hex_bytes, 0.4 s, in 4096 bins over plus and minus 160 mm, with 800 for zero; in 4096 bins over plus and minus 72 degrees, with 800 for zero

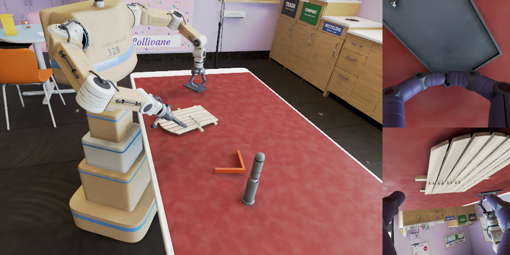R -37 652 1045, 42 65 64, -73 -18 66, 110, tips 0 -64 146, 0 63 147. L 87 734 1594, 2 100 -2, 98 -2 21, 1, tips 0 9 130, 0 -9 131. Base. Camera 758, 3 56 83, 100 -6 0

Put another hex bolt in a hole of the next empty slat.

80080080080080080020C8008008008008008006F478E7E87EC7806A2FFF800800800800800800800800800
